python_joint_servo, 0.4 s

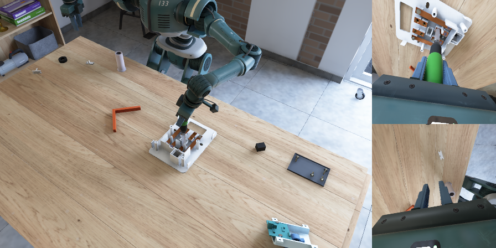R joints 115 76 -92 125 -72 104 127, 329 -310 266, -1 1 -100, -97 -26 1, 24. L joints 78 70 -69 82 -77 92 112, 479 411 183, 5 -33 -94, 99 17 0, 34. Torso joints 340. Base. Camera 1104 867 1027, -55 -38 -75, -57 82 0
right.servo_j([2.007, 1.330, -1.607, 2.187, -1.249, 1.823, 2.210])
right.gripper.move(0.024)
left.servo_j([1.361, 1.223, -1.209, 1.424, -1.343, 1.602, 1.951])
left.gripper.move(0.034)
torso.move(0.340)
base.move(0.000, 0.000, 0.000)

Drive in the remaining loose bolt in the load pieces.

right.servo_j([2.006, 1.331, -1.607, 2.188, -1.250, 1.822, 2.210])
left.servo_j([1.440, 1.195, -1.172, 1.435, -1.337, 1.704, 2.018])
left.gripper.move(0.000)
